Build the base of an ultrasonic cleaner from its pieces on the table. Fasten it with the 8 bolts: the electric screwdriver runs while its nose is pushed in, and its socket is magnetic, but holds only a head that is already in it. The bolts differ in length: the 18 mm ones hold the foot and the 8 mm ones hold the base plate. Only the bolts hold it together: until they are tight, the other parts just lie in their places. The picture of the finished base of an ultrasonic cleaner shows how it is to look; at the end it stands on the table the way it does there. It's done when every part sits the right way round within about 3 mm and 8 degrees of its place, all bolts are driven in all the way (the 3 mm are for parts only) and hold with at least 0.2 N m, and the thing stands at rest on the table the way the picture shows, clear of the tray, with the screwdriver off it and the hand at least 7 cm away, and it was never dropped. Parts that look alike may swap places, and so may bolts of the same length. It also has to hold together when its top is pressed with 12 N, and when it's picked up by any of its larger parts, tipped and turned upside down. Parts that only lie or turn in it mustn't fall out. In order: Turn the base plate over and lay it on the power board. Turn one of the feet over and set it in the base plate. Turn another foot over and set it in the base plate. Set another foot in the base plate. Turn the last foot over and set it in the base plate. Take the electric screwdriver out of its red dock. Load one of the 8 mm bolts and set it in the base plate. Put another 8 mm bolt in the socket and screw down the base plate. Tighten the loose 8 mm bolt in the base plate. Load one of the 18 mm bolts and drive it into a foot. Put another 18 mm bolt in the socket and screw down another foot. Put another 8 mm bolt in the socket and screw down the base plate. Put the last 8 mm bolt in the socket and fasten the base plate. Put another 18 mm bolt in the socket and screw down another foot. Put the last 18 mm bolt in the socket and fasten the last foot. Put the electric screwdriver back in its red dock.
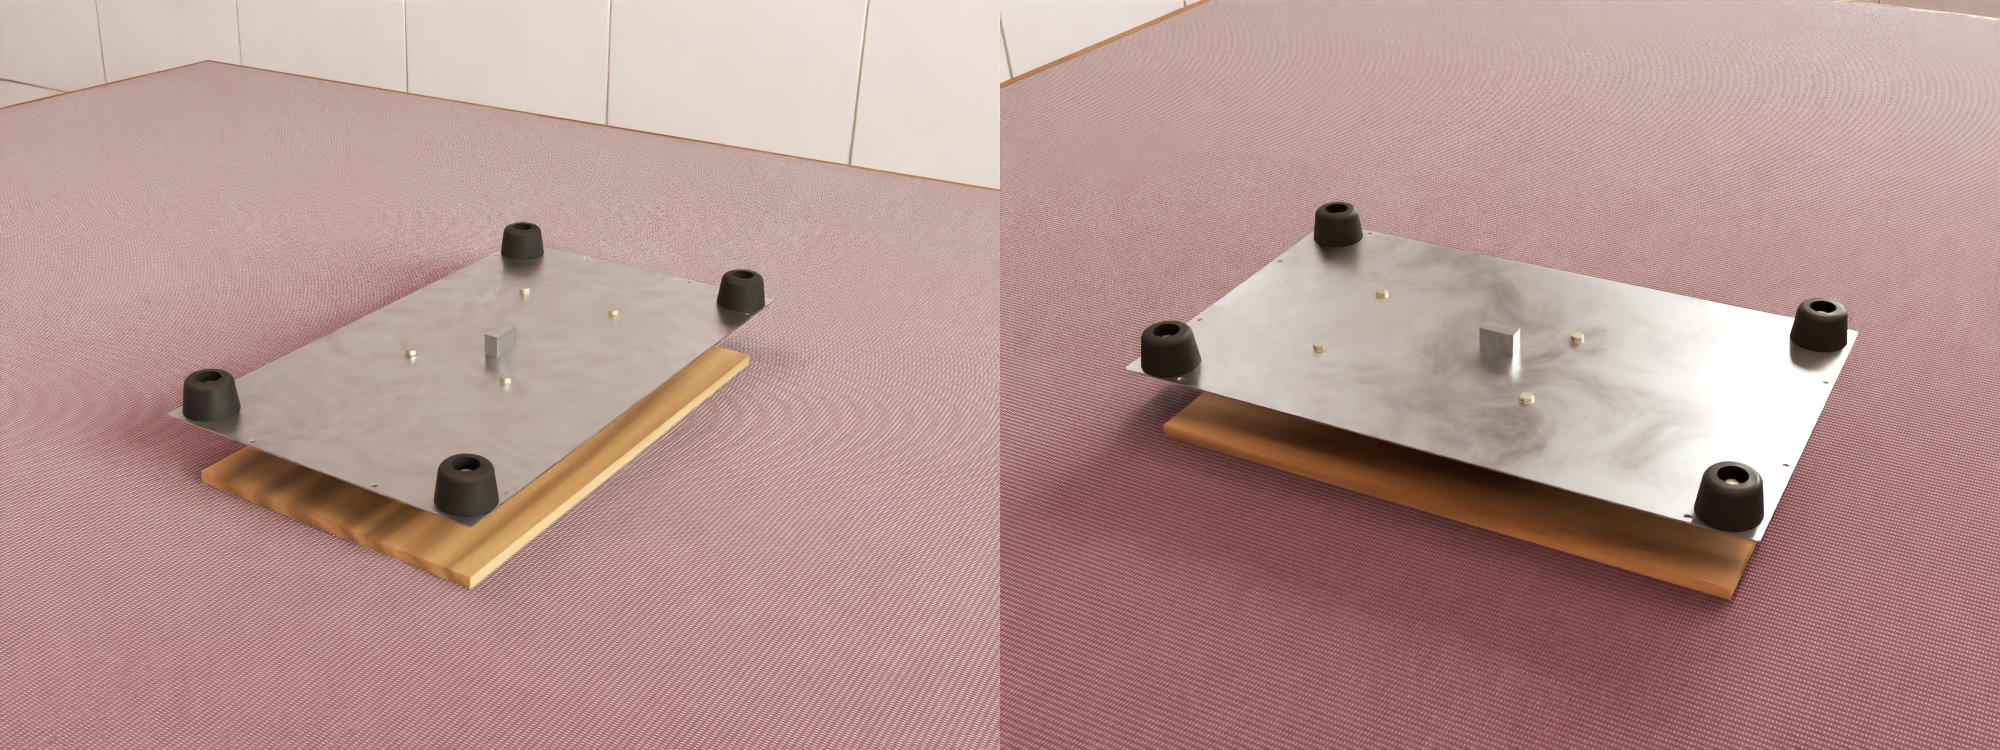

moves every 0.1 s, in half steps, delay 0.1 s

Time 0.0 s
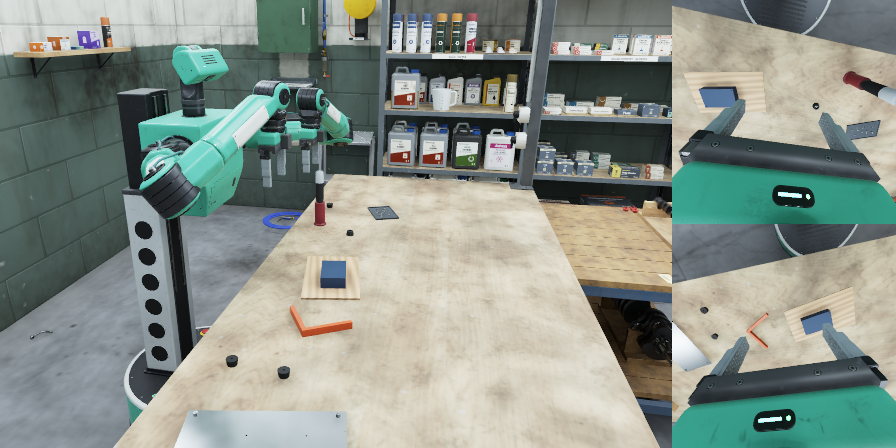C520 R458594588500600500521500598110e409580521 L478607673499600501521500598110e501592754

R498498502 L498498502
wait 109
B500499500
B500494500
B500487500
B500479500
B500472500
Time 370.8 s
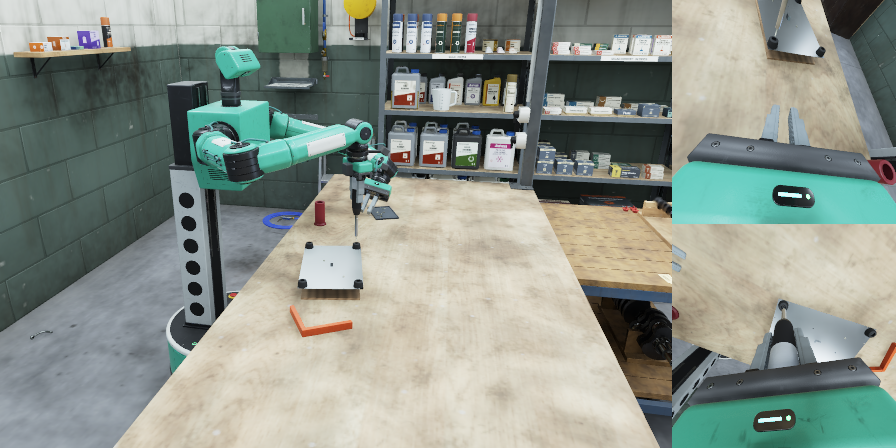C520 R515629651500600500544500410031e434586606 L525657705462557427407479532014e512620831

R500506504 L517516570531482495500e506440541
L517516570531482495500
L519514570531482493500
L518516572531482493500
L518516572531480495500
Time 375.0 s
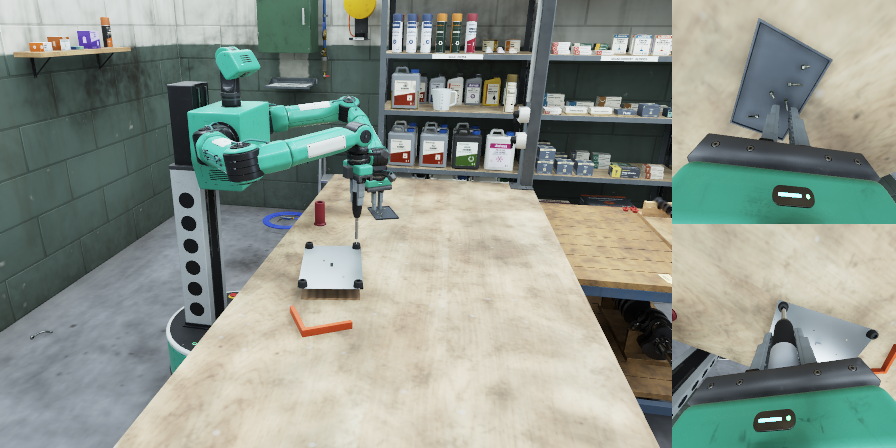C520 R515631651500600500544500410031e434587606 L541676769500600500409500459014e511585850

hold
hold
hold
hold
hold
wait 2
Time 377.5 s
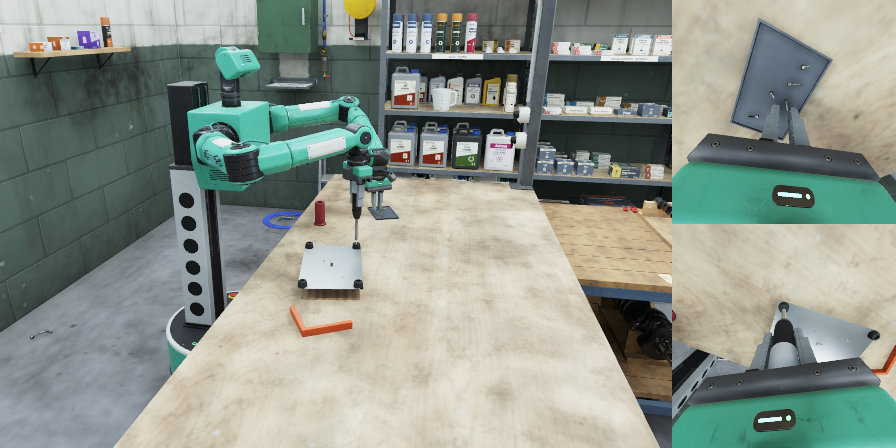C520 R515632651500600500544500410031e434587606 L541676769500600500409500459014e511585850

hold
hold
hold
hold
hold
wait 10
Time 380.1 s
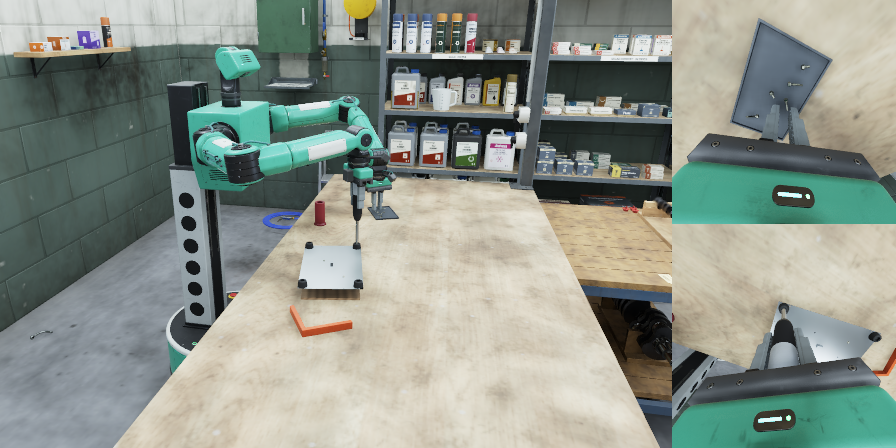C520 R515634651500600500544500410031e434588606 L541676769500600500409500459014e511585850

R497500508
R495500506
R494498499
R494498495
R503498494
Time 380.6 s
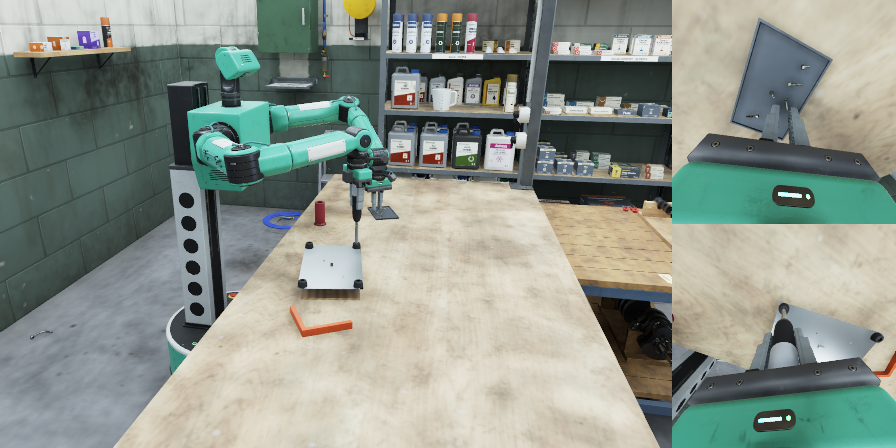C520 R515635652500600500544500410031e434588606 L541676769500600499409500459014e511585850

R506498499
R503496508
R495496512
R487498505
R490498495
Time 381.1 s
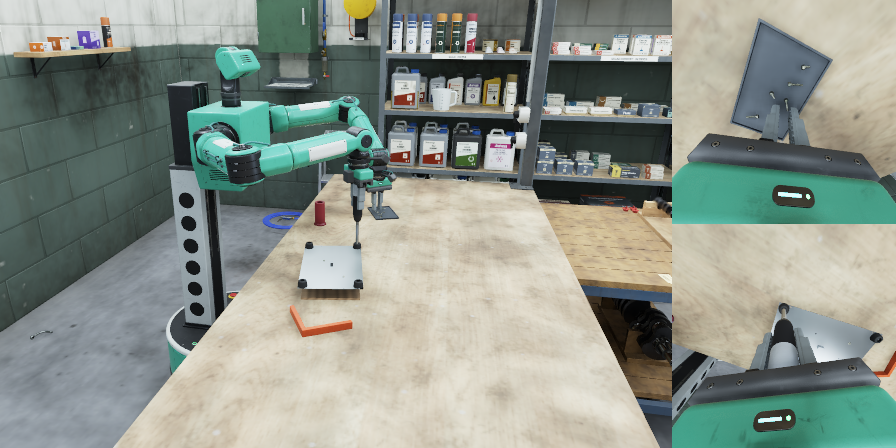C520 R516635652500600500544500410031e435588607 L541676769500600500409500459014e511585850

R501498490
R511498495
R509500509
R501500514
R493498505
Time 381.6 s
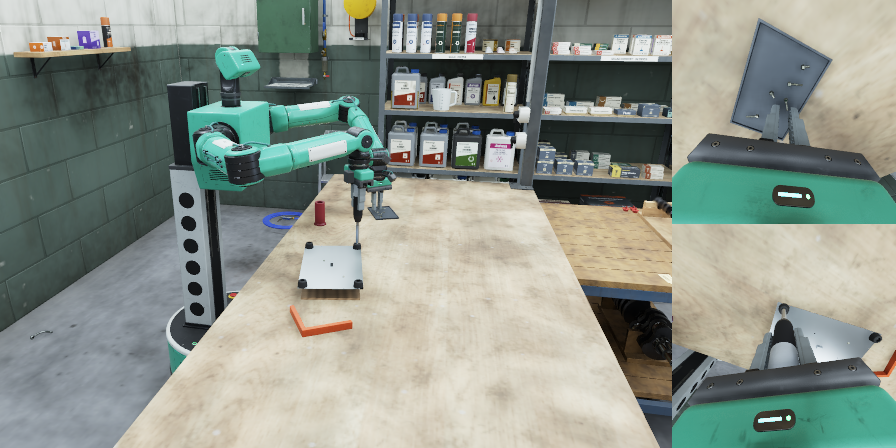C520 R516635651499600500544500410031e435588607 L541676769500600500409500459014e511585850

R492498497
hold
hold
hold
hold
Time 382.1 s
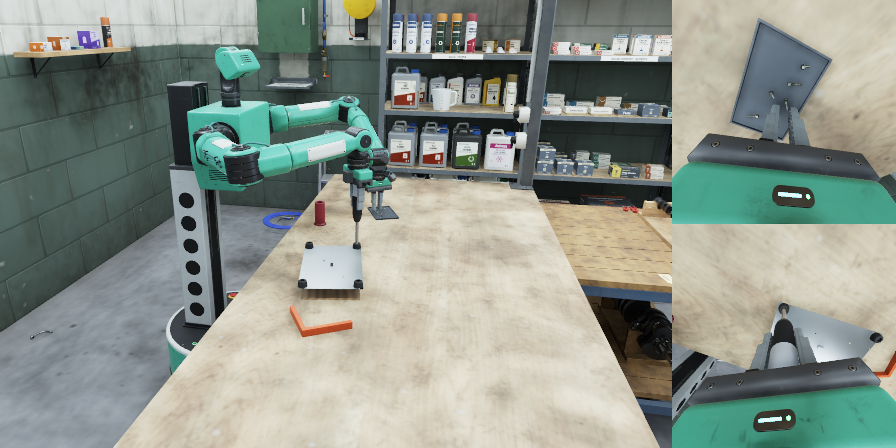C520 R515635652500600500544500410031e434588606 L541676769500600500409500459014e511585850

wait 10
R498500502
R498504502
R498508500
hold
R498506500
R498508502
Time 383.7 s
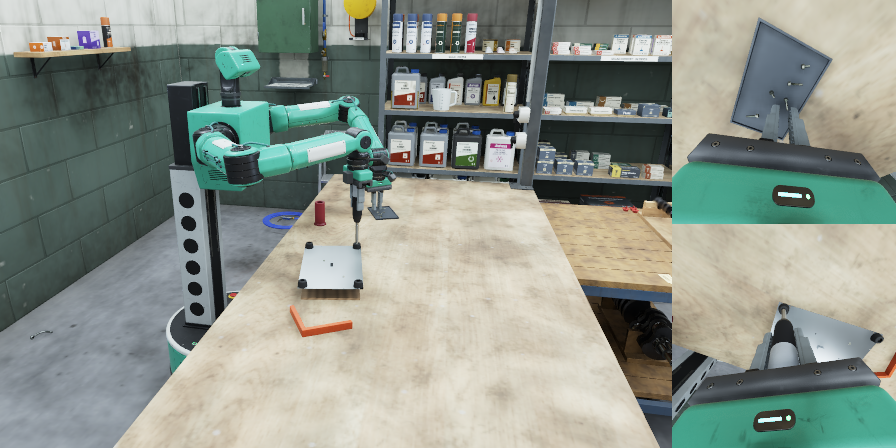C520 R515635652500600500544500410031e434589606 L541676769501600499409500459014e511585850

hold
R498506502
hold
hold
R498508500
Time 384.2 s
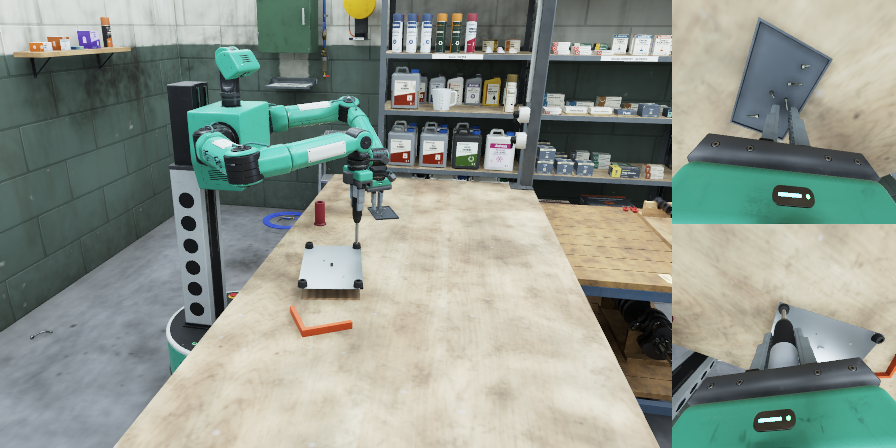C520 R515635652500600500544500410031e434589606 L541676769500600499409500459014e511585850

R496508500
hold
hold
hold
hold
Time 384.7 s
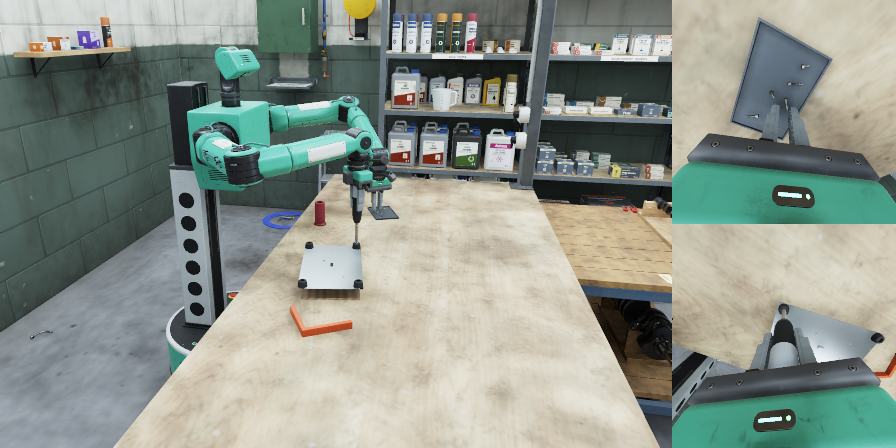C520 R515636652500600500544500410031e434589606 L541676769500600499409500459014e511585850

hold
hold
R500508500
hold
hold
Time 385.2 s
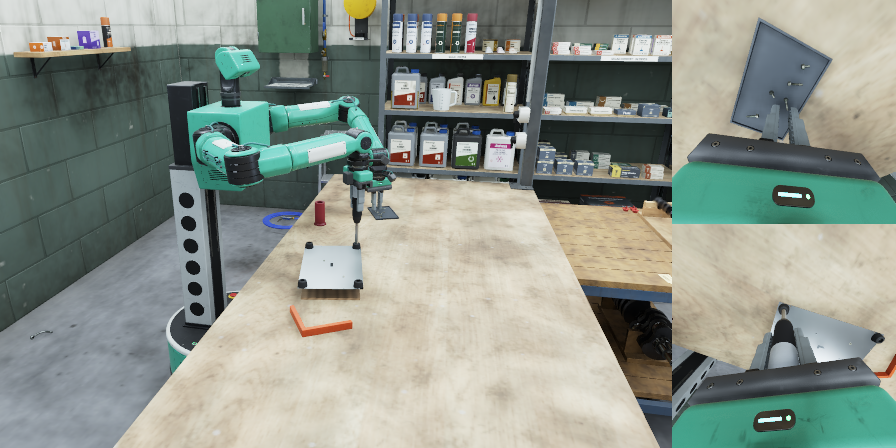C520 R515636652499600500544500410031e434589606 L541676769500600499409500459014e511585850

hold
hold
hold
hold
R498508502
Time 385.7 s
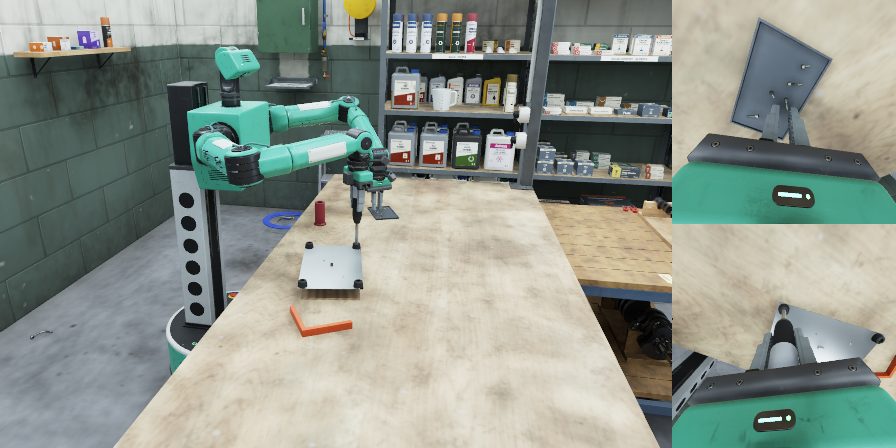C520 R515636652499600500544500410031e435589606 L541676769500600499409500459014e511585850

hold
hold
hold
hold
hold
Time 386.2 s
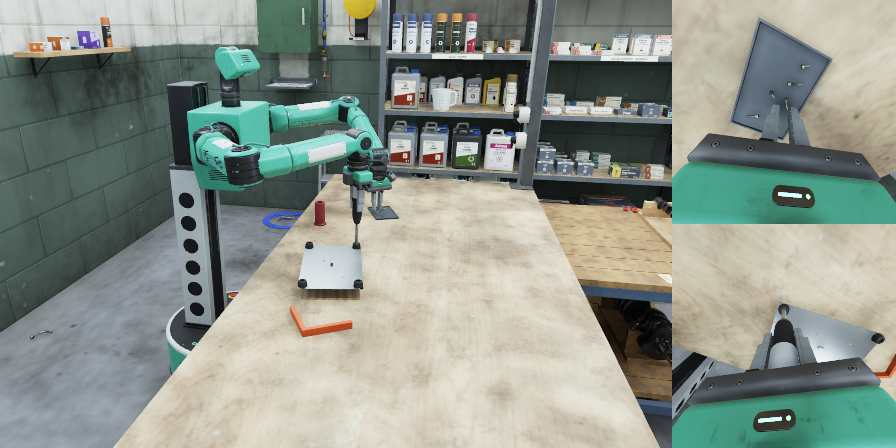C520 R515636652500600500544500410031e435589606 L541676769500600499409500459014e511585850

hold
hold
Re513592507
Le503500494
R500510498e506544505 L500500500
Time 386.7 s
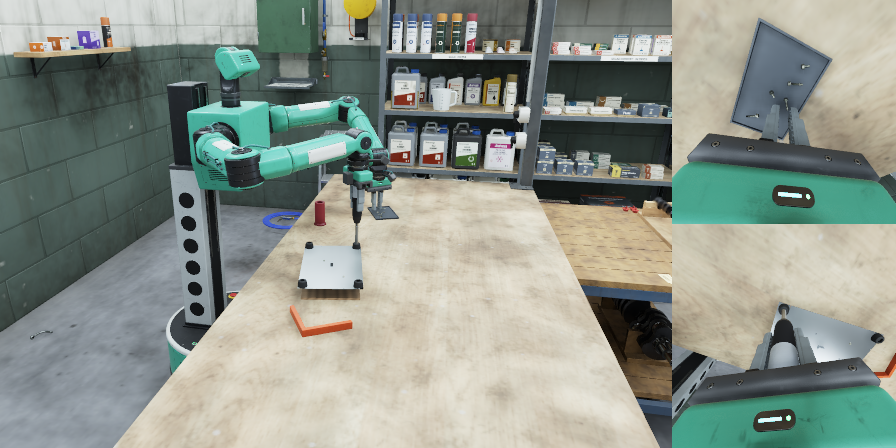C520 R515636652500600499545499410031e436595607 L541676769501600499409500459014e511586850

L500496500500500500500
R498508502
hold
R498508500
hold
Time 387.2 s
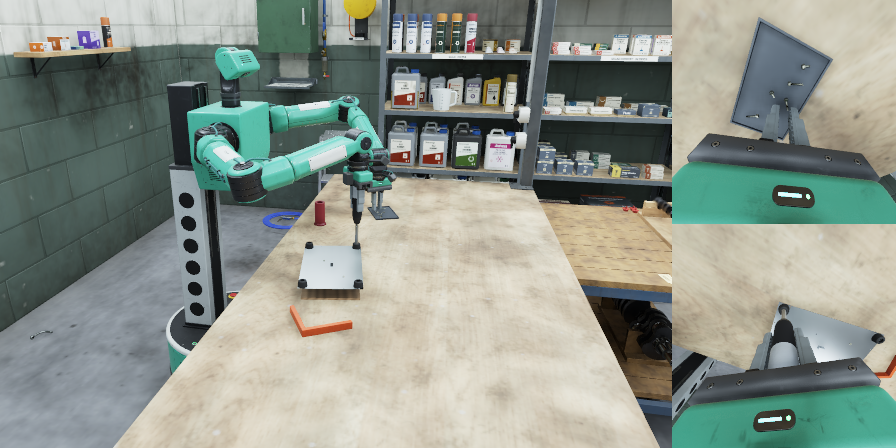C520 R515636652500600500544500410031e436600607 L541676769500600500409500459014e511585850

hold
hold
hold
R500508502
hold
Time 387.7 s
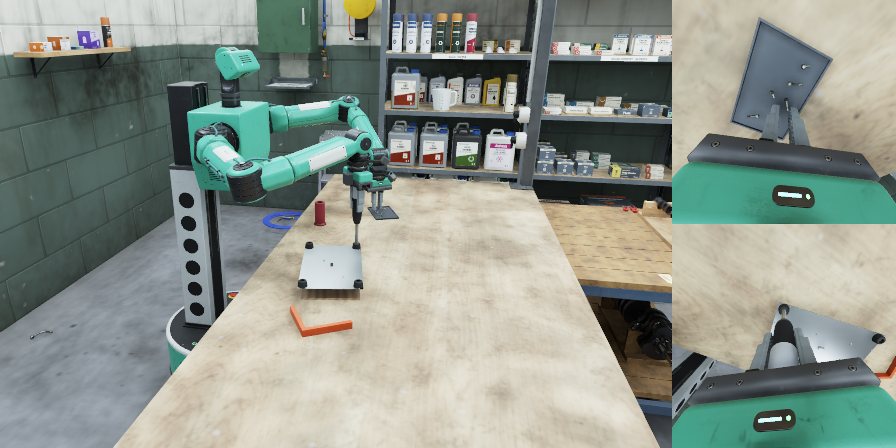C520 R515636652500600500544500410031e436600607 L541676769500600500409500458014e511585850

hold
hold
R498508500
hold
hold
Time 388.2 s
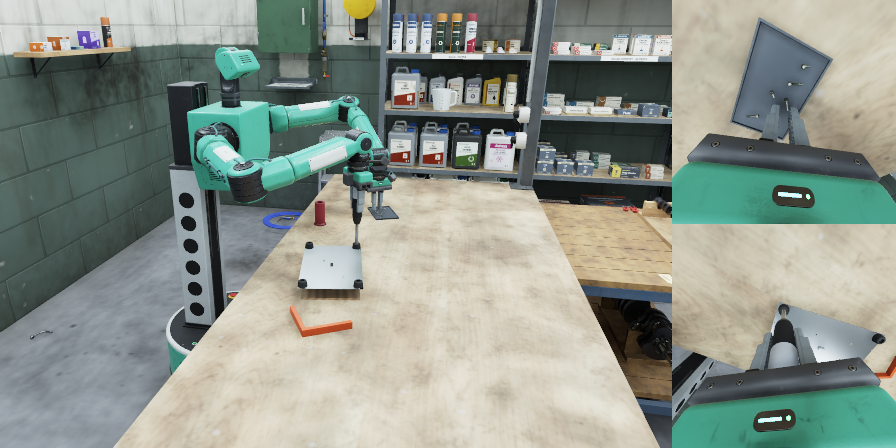C520 R515637652499600500544500410031e436600607 L541676769500600500409500458014e511585850

hold
hold
hold
R500508500
hold
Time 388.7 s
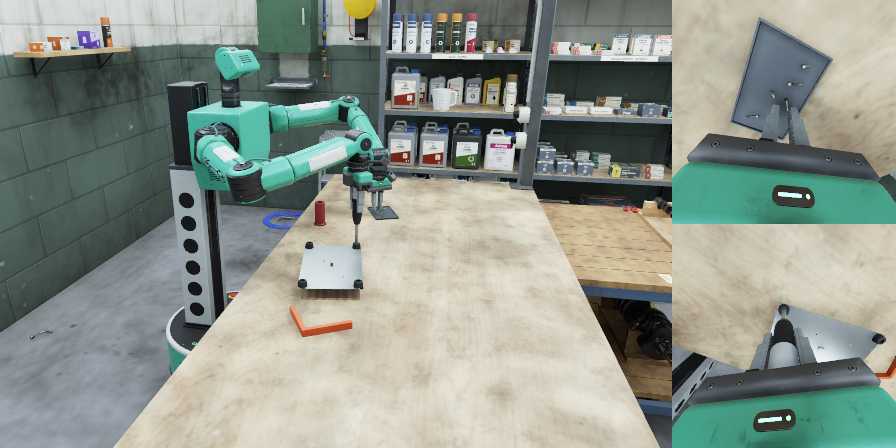C520 R515637652500600500544500410031e436600607 L541676769500600500409500458014e511585850

hold
R498508502
hold
L498502500
L498506500
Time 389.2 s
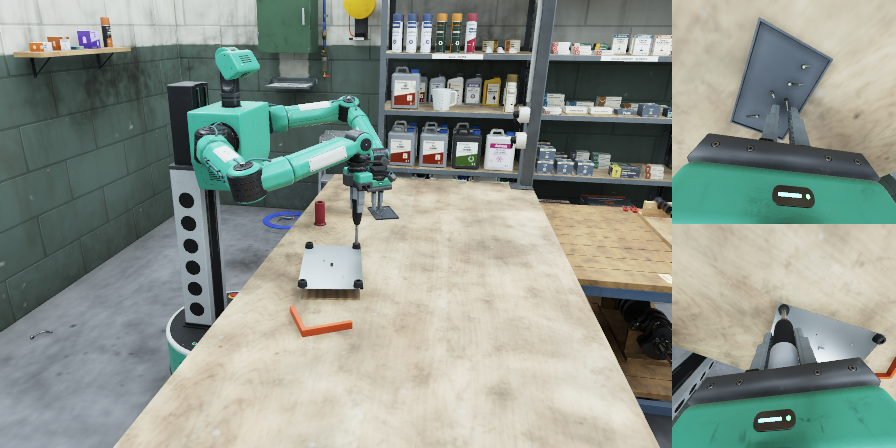C520 R515637652500600500544500410031e436601607 L541676769500600500409500458014e511585850

L498512500
L498512500
L498510500
R500508500 L498504500
hold
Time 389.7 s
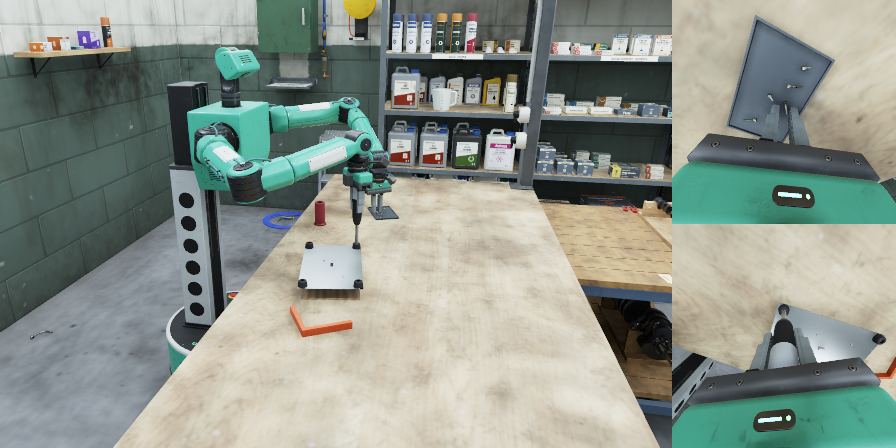C520 R515637652500600500544500410031e436601607 L541678769500600500409500458014e511586849

L498502500500500500493
hold
hold
hold
R498508500 L500502502500500500495
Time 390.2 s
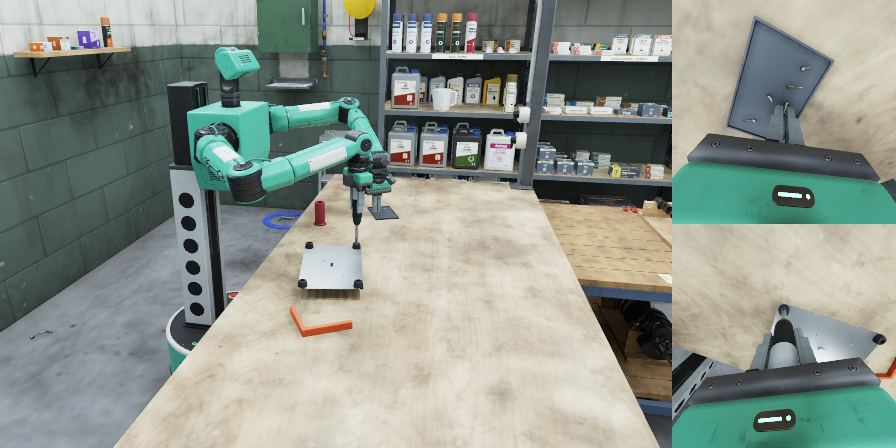C520 R515637652499600500544500410031e436601607 L540678769500600500409500458004e511586849

hold
hold
hold
hold
hold
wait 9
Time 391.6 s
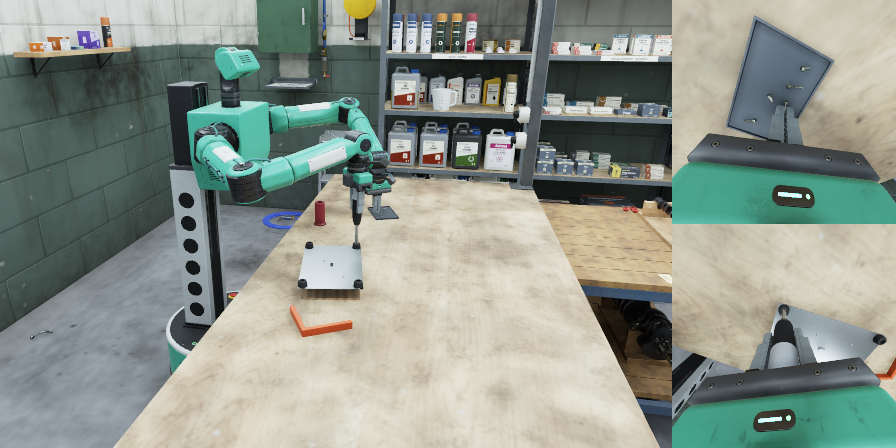C520 R515637652500600500544500410031e436601607 L540678769500600499409500458002e511586849

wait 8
R500506502
R500480502 L500496502
R500442502 L500488500
R498438502 L500474500
R496458504e508474503 L500462500
R498484502 L498470500
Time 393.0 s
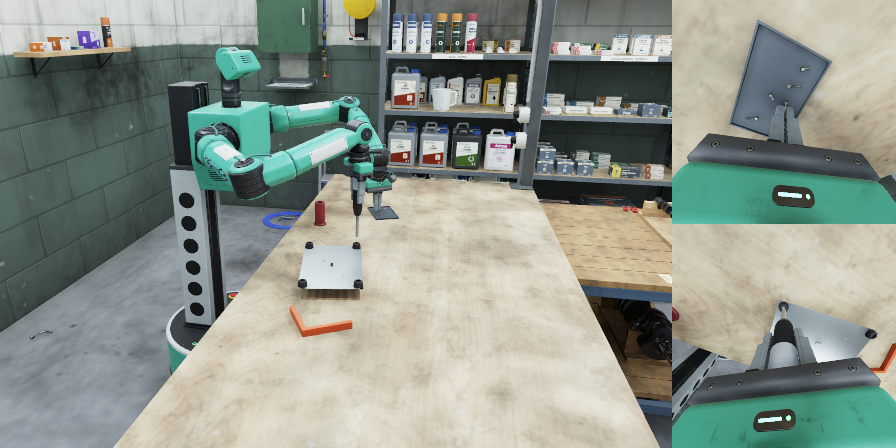C520 R515629652500600500544500410031e437598607 L541675768500600500409500458002e511585850

hold
R500496502
L500500502
hold
hold
hold
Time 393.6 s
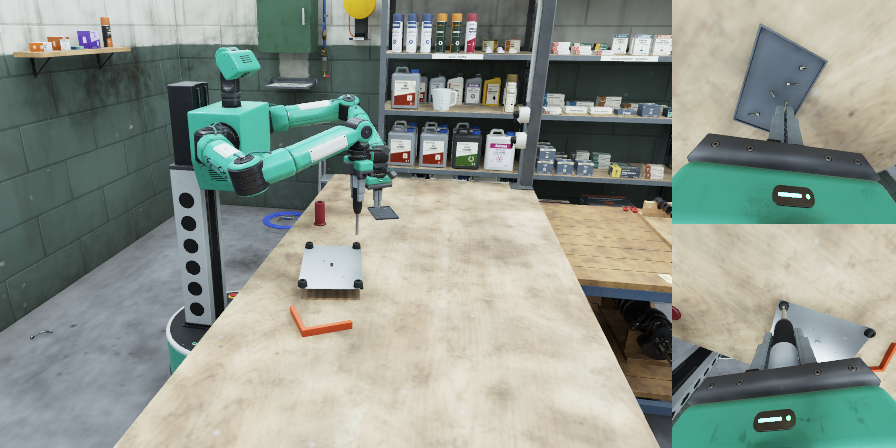C520 R515628652500600500544500410031e437596607 L541673768500600500409500458002e511584850

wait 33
R498492502 L496494498498502500500
R496488502 L493492489496502500500
R494482499e502488500 L487488470488504499500
R492480497 L481484450482508500500
R490480499e496480500 L478482427474512499500
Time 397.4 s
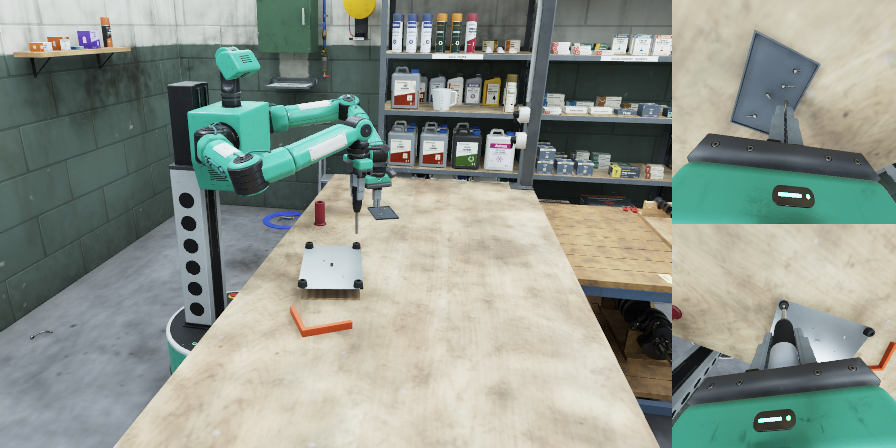C520 R515626651500600500544500410031e437594607 L540671765500600496408499460002e511584850

R490480499 L473486409468514499500e508522479
R490476499 L472484405466514500500
R490476501 L470480402466514500500
R490482501 L470486404466516500500
R494480501 L474482405464516498500
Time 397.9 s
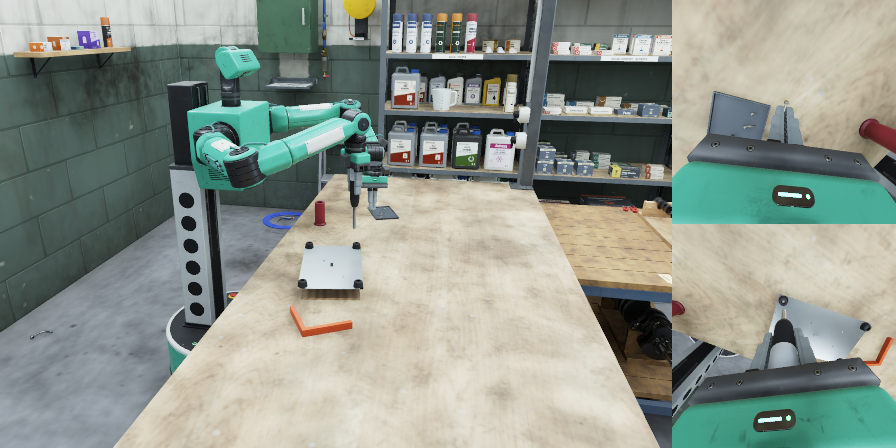C520 R513621651500600500544500410031e435590606 L533667741498595469404490473002e513589845

R494480501 L474480405464514498500
R492480499e500486500 L472478405466514498500e508536465
R490480499 L470478402466516500500
R490480499e496482500 L468478406464516500500
R490480499 L468480406464514498500
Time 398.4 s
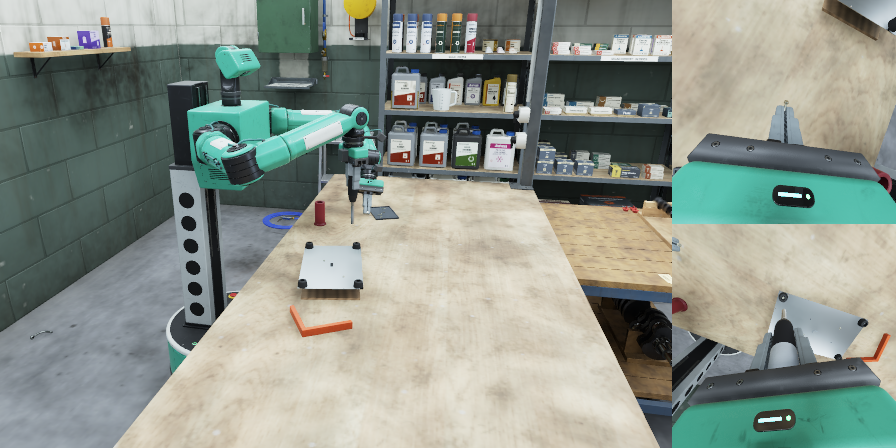C520 R511617650500600500544500410031e433587606 L526662715493581442401485491002e515598837

R490478499 L470478406464514498500
R490478499e498486502 L470476406466514498500
R492478499 L470476408466514498500e494562445
R490478501 L470476408466516500500
R490478503e496482500 L470474408464516500500
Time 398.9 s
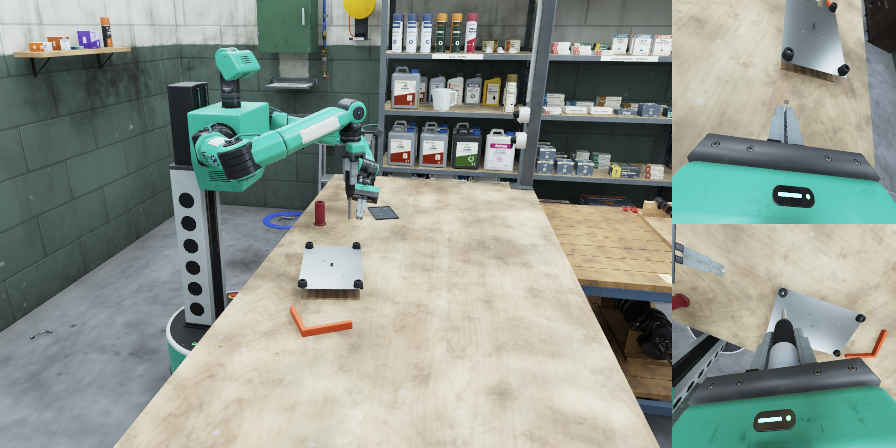C520 R509613649500600500544500410031e431583606 L519657689484560421401486510002e515613824

R490482501 L468478408464514498500
R490480499 L467476410466514498500
R490480499 L469478410466514500500
R492482501 L471478412466514500500
R494488501 L474482423468512499500
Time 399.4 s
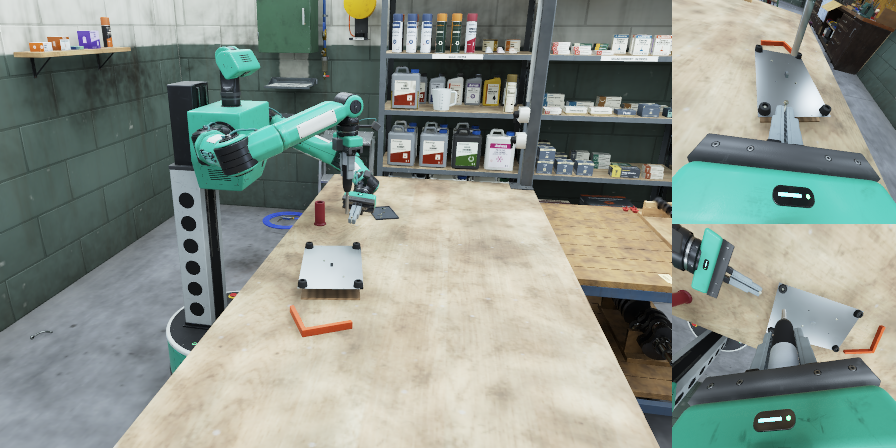C520 R507608648500600500544500410031e429580605 L511651663471532410404493528002e507635804

R494496501 L477482435474510499500
R494504503 L483486456482508500500
R496510504 L487490472488504499500
R498510504 L493494489
R500504502 L496496500498500500500
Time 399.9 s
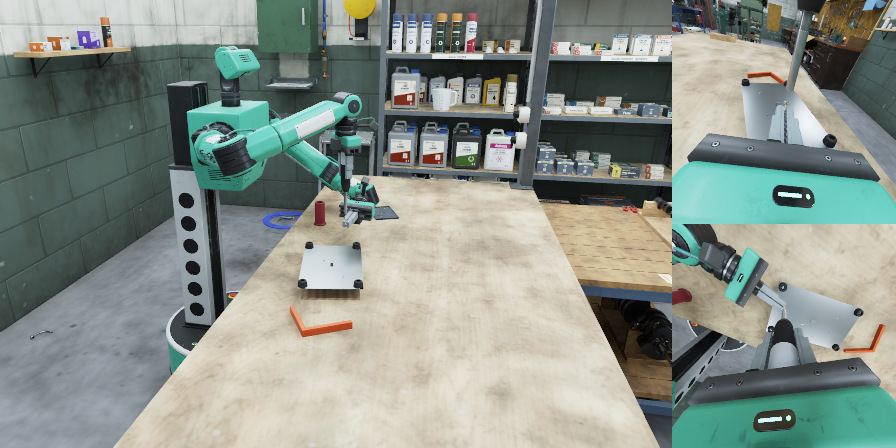C520 R506609648500600500544500410031e429581605 L506648648463513408407500537002e496646787

R498500502 L500496504
hold
hold
hold
hold
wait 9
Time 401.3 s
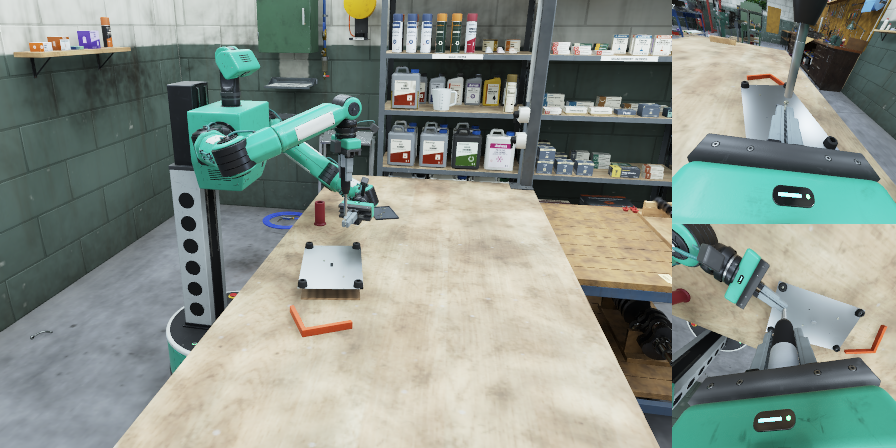C520 R506610648500600500544500410031e428581604 L506647647463513408407500537002e495646786

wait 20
R498498502
R498502502
R498504500
R498504500
R498504500
R498504500
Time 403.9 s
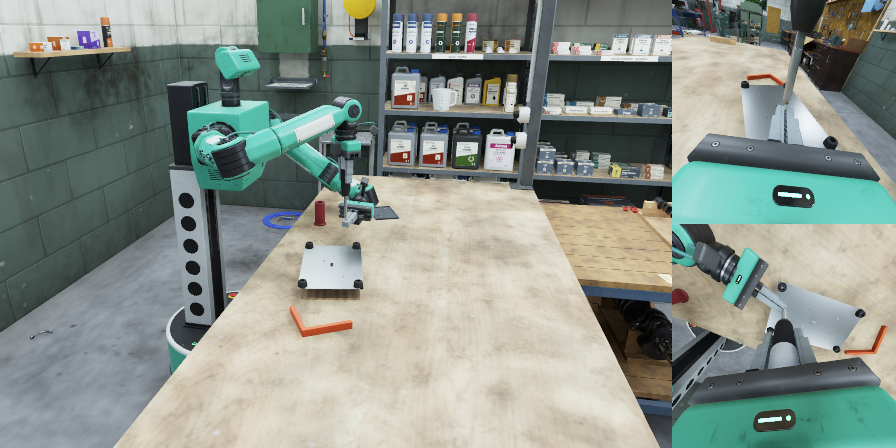C520 R506612647500600500544500410031e428582604 L506647647463513408407500537002e495646786

R496502498
R497500494
R500500500
R505498509
R501498514
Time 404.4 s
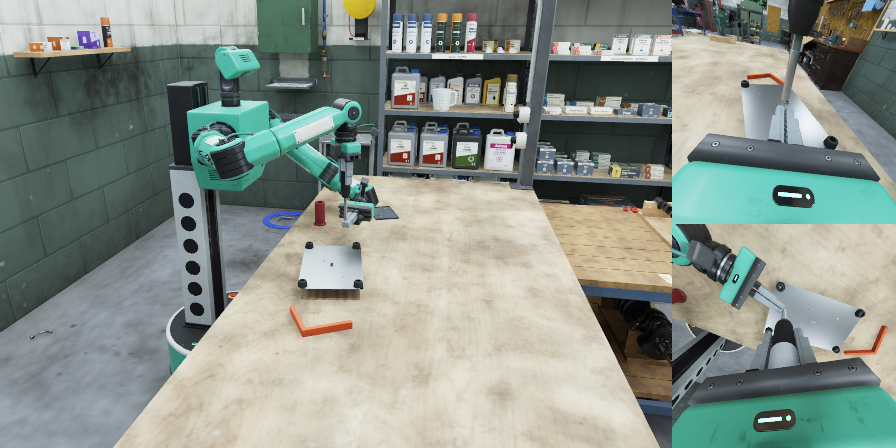C520 R506613647500600500544500410031e428582604 L506648647463513408407500537002e496646786

R493498511
R488498503
R490498495
R499500494
R504500498
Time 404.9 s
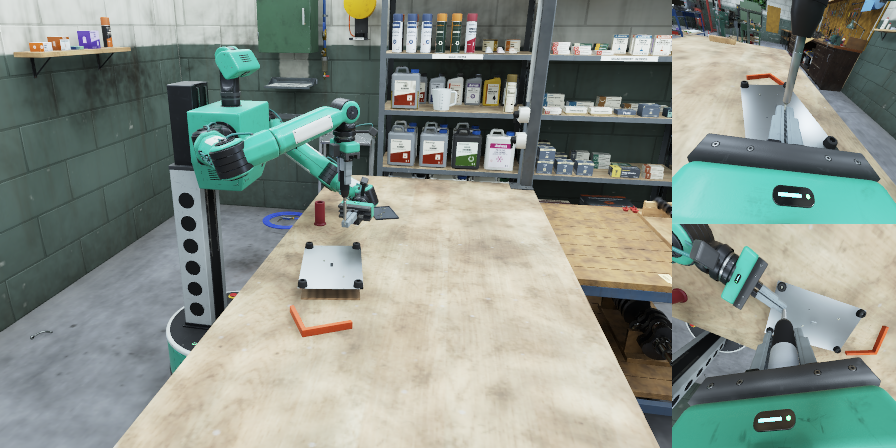C520 R505613647501600501544500410031e427583604 L506647647463513408407500537002e495646786

R506500505
R501500510
R495498508
R494498503
R496498500
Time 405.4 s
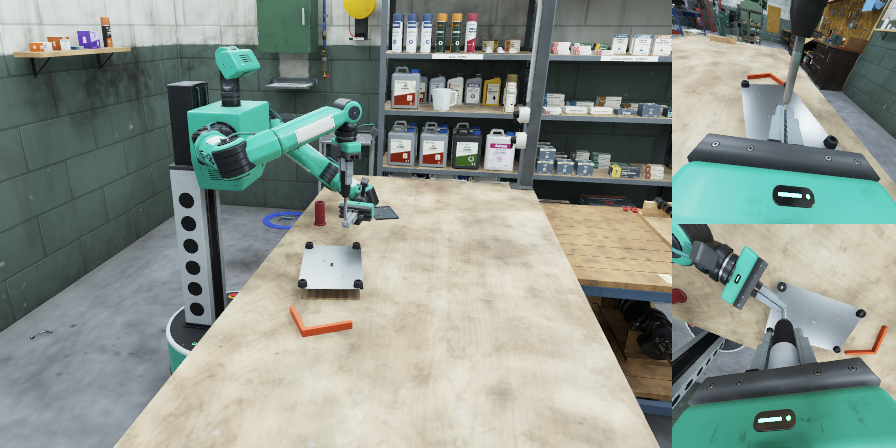C520 R506613647500600500544500410031e428583604 L506647647463513408407500537002e496646786

R500500498
hold
R500498504
hold
hold
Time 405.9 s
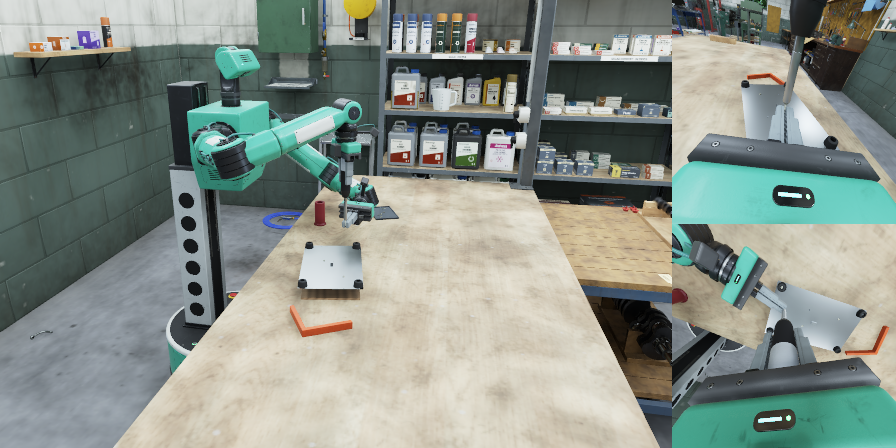C520 R506613647499600500544500410031e428583604 L506647647463513408407500537002e496646786

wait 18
R500498502498496500500
R500496502498486500500
R500496500498470498500
R498496500500440498500e498498500
R498496500500412498500
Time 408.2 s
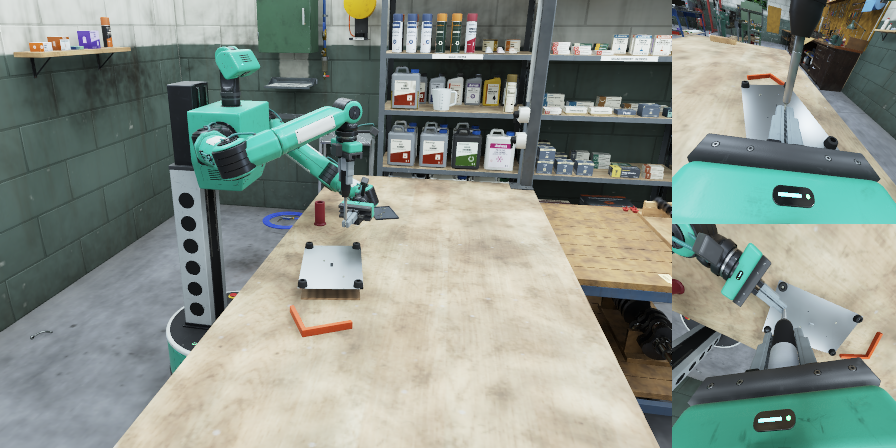C520 R506613647499600500559501419031e428583604 L506647647464513408407500537002e496646786

R498496502498400498500
R500498502498398498500
R500498502498398498500
R500498502498416500500
R498496502498490500500e502496500
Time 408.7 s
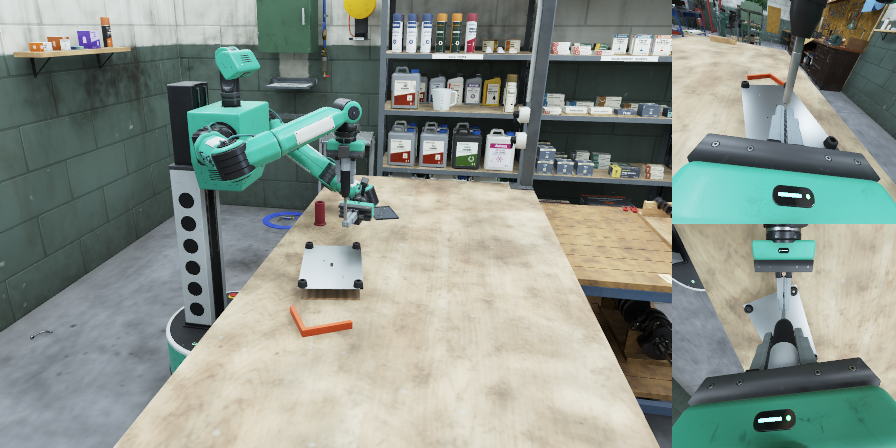C520 R506613647500600500600500497031e428584604 L506647647464513408407500537001e496646786

R498496502498564498500
R498496502498596498500
R498498502498604500500
R500496502498604500500e502492502
R498496504498594500500
